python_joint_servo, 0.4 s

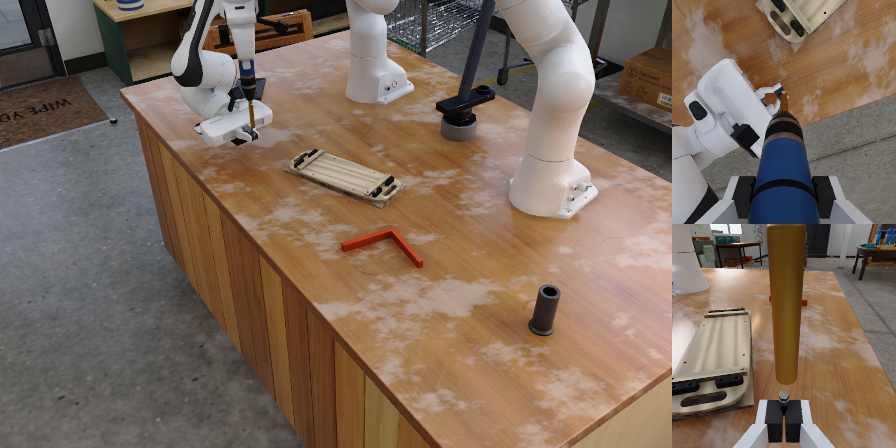R joints -12 41 12 115 72 81 25, 563 -170 96, -17 98 -13, 99 17 0, 2. L joints 46 35 0 72 0 74 24, 563 -162 308, -1 2 -100, 38 93 1, 37. Camera 1173 1180 917, -43 -67 -60, -84 55 -2
right.servo_j([-0.207, 0.721, 0.205, 2.015, 1.252, 1.419, 0.442])
right.gripper.move(0.002)
left.servo_j([0.805, 0.606, -0.001, 1.253, 0.007, 1.299, 0.420])
left.gripper.move(0.037)

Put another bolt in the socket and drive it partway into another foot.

right.gripper.move(0.000)
left.servo_j([0.837, 0.603, -0.050, 1.242, 0.043, 1.310, 0.764])
left.gripper.move(0.000)
